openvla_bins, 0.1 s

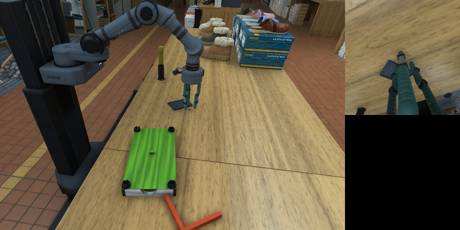R 88 -53 1093, -2 82 57, 20 56 -80, 42. Base. Camera 610, 2 -82 -57

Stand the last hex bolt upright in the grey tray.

128 129 128 128 128 128 32 128 128 128
